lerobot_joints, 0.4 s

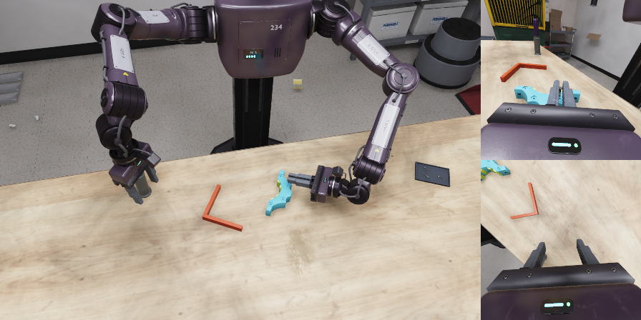R joints 129 41 -134 66 -79 39 50, 590 -367 265, 9 16 -98, 86 -50 0, 62. L joints 73 38 -106 70 -28 76 -148, 465 55 77, -43 -89 -14, -90 43 0, 6. Torso joints 657. Base. Camera 1183 -183 1108, -62 6 -79, 10 99 0
{"right_j1.pos": 128.7, "right_j2.pos": 41.1, "right_j3.pos": -133.7, "right_j4.pos": 65.8, "right_j5.pos": -78.7, "right_j6.pos": 38.8, "right_j7.pos": 49.7, "right_grip.pos": 57, "left_j1.pos": 72.5, "left_j2.pos": 37.5, "left_j3.pos": -106.5, "left_j4.pos": 69.6, "left_j5.pos": -28.2, "left_j6.pos": 75.7, "left_j7.pos": -148.1, "left_grip.pos": 6, "t1.pos": 657.3, "forward.pos": 0.0, "left.pos": 0.0, "turn_left.pos": 0.0}

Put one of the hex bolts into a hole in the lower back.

{"right_j1.pos": 128.6, "right_j2.pos": 41.1, "right_j3.pos": -133.8, "right_j4.pos": 65.8, "right_j5.pos": -78.7, "right_j6.pos": 38.8, "right_j7.pos": 49.7, "right_grip.pos": 57, "left_j1.pos": 71.2, "left_j2.pos": 36.2, "left_j3.pos": -106.5, "left_j4.pos": 67.7, "left_j5.pos": -26.7, "left_j6.pos": 76.3, "left_j7.pos": -148.9, "left_grip.pos": 0, "t1.pos": 657.4, "forward.pos": -0.1, "left.pos": 0.1, "turn_left.pos": 0.0}
